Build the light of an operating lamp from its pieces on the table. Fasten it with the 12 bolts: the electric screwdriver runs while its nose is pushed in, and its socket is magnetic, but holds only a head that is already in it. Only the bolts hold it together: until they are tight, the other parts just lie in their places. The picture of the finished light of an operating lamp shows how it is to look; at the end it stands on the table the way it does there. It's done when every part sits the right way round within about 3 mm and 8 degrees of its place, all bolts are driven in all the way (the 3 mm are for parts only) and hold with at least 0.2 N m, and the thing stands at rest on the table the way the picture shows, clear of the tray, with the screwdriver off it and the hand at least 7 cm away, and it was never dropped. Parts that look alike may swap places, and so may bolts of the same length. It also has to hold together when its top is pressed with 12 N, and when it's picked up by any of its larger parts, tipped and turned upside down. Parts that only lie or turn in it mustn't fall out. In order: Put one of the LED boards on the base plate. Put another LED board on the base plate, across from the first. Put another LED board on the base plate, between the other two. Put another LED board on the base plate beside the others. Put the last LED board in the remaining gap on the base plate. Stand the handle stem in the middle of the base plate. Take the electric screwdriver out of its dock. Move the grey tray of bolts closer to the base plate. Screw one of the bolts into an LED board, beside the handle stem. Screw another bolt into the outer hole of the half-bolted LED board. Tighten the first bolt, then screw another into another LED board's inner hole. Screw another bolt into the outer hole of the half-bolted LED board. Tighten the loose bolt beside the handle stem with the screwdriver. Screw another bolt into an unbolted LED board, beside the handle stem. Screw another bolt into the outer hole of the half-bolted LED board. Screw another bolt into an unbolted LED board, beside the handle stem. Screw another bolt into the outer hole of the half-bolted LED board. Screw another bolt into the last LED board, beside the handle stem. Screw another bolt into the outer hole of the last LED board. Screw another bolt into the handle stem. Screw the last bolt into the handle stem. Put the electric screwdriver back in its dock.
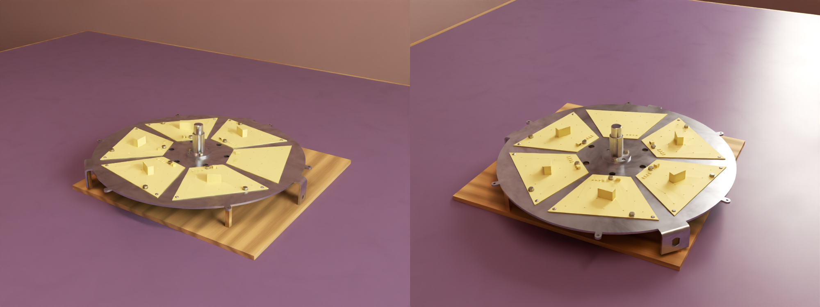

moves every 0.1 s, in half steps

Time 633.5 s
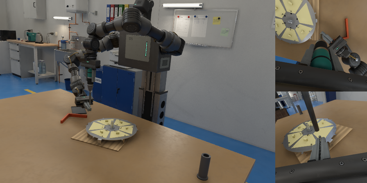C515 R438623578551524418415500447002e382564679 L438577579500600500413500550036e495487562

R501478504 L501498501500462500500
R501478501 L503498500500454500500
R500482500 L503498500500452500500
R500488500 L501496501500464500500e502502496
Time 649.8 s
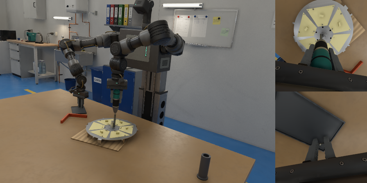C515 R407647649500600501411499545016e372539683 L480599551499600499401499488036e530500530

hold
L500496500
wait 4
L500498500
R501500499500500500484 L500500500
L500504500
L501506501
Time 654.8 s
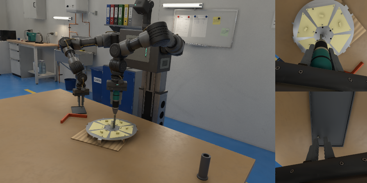C515 R408642647500600500420500440014e371536681 L480601551499600499401499488036e529502530

R501500501500462500500
R500500503500460500500
R499498501500462500500
R499498501500464500500
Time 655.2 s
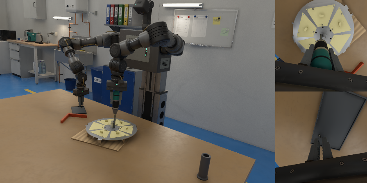C515 R408642648500600500438500422009e371536682 L480601551499600499401499488036e529502530

R500498500500470500500
R501500501500476500500
R500500500500486500500
hold
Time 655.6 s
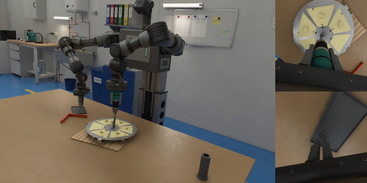C515 R408642648500600500452500412009e371536682 L480601551499600499401499488036e529502530

hold
hold
hold
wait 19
R500500500500500500503
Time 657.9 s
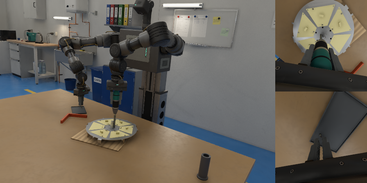C515 R408642648500600500452500412009e371535682 L480601551499600499401499488036e529502530

R499508501500498500500 L500502500
R496520501501496501500 L500492500e500490500
R496528501501494501500 L500480500
R500524500500496500500 L500470500
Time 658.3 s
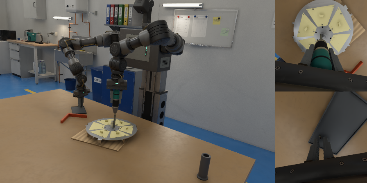C515 R407645648499600500455500411012e372537681 L480599551499600499401499488036e529500530

R501516501 L501456501
L501442501
L503444503
L500454500
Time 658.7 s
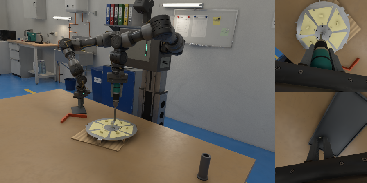C515 R407647648500600500455500411012e372538681 L480589552499600499401499488036e532494531

L500472500
hold
hold
L500498500
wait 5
R500500500500500500489
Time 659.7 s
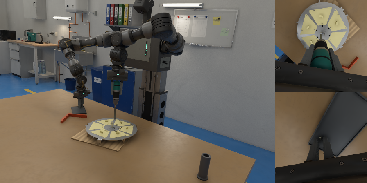C515 R407647648500600500455500411012e372538681 L480587551499600499401499488036e532491531

hold
hold
hold
hold
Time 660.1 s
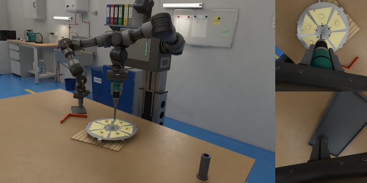C515 R407647648500600500455500411002e372538681 L480587551499600499401499488036e532491531

hold
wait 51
R500486500 L493494507500504500500e491492508
R500466500 L483492514500510500500
R510446488496504493500 L465488524500516500500
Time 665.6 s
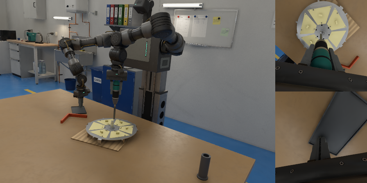C515 R407644648499600500455500411002e372537682 L479587552499600499400499491036e531491532

R526434470491510484500 L454486532500522500500
R547444442484518474500 L442484541500528500500
R562462420477526464500 L436484543500530500500
R567478405472528458500e501516518 L432482544500532500500e435484545
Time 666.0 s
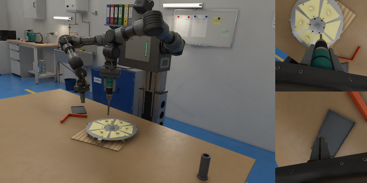C515 R415633638514598490445499417002e370533685 L468584559499600499400499508036e520489538

R564482399466526455500 L432482544500532500500
R561482396463524455500 L432482544500532500500
R557480394459522453500 L433482546500532500500
R549478388455522455500 L435482545500532500500
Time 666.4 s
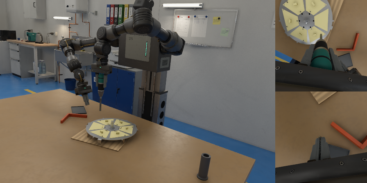C515 R427630618538585464432500427002e371540688 L455581568500600500405500530036e508487547

R541476385449524454500 L436482543500532500500
R532474385445526453500e524582516 L438482542501530501500
R521472385438526451500 L445484538500526503500e457490554
R513474391441524457500 L458488531499520501500
